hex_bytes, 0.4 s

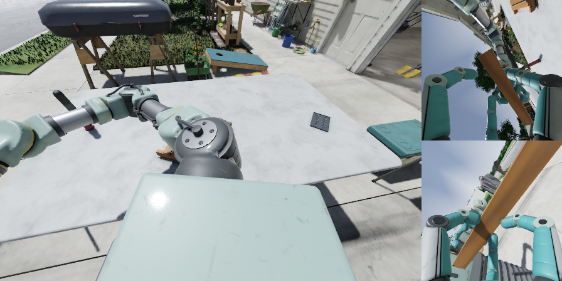R -446 239 -38, -8 0 -100, 0 100 0, 36, tips 0 -30 133, 19 15 131, -20 15 131. L -347 220 -83, 7 0 100, 0 100 0, 61, tips 0 39 141, 33 -19 140, -33 -19 140. Base. Head -85 50. Camera 1350, 0 77 64, 100 0 0

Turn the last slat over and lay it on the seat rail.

800800800800800800D9880080080080D7FC8078008008007568048197F18007FE93A800800800800800800800800800800800800800800
